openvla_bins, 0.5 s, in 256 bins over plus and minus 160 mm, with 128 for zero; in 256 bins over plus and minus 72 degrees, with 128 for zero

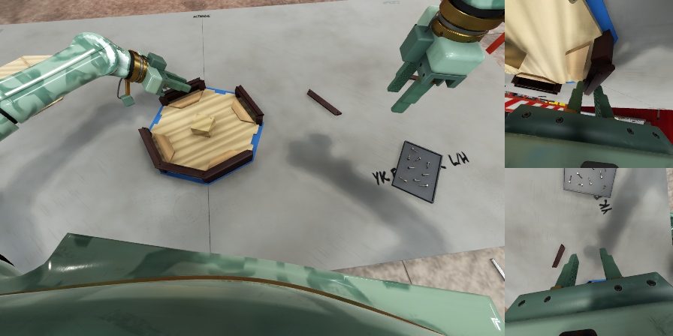R 269 -133 387, 0 43 90, -13 90 -42, 40. L -200 -242 611, 60 -2 80, -52 -77 37, 21. Base. Camera 491, 0 -43 -90

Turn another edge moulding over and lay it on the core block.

128 127 130 128 128 129 94 128 128 129 128 128 128 78 128 128 128
